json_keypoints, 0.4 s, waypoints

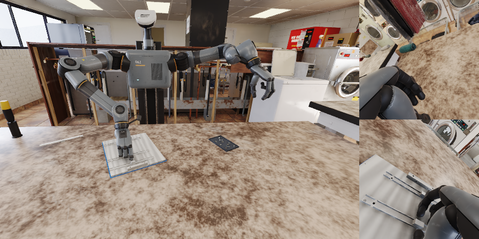R 564 -110 768, -7 -2 -100, 98 17 -7, 11, tips 17 28 107, 26 66 108, 6 44 73, -13 40 66. L 588 500 1065, 0 0 -100, -80 -60 0, 25, tips 17 -26 123, 25 -68 125, 6 -68 125, -13 -40 66. Base. Camera 1264 21 1245, -91 15 -38, 15 99 2
{"right": {"points": [572.2, -107.4, 887.8, 548.9, -113.0, 769.2, 579.0, -107.6, 767.0], "thumb": [16.9, 27.8, 107.3], "index": [25.7, 66.2, 108.3], "middle": [5.6, 43.5, 73.5], "ring": [-13.1, 40.4, 65.6]}, "left": {"points": [587.7, 499.6, 1184.5, 569.7, 485.9, 1064.5, 606.0, 513.2, 1064.5], "thumb": [17.0, -25.8, 123.4], "index": [25.4, -67.8, 124.9], "middle": [5.6, -67.8, 125.1], "ring": [-13.1, -39.9, 66.5]}, "base": [0.0, 0.0, 0.000]}

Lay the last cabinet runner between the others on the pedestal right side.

{"right": {"points": [573.6, -105.9, 946.3, 550.2, -111.4, 827.7, 580.8, -105.9, 825.5], "thumb": [16.9, 27.2, 107.4], "index": [25.8, 65.1, 109.0], "middle": [5.6, 43.6, 74.7], "ring": [-13.2, 40.5, 65.8]}, "left": {"points": [588.0, 499.5, 1184.3, 569.9, 485.7, 1064.3, 606.4, 513.1, 1064.3], "thumb": [17.0, -25.6, 123.5], "index": [25.8, -67.7, 124.9], "ring": [-13.3, -40.0, 65.7]}}
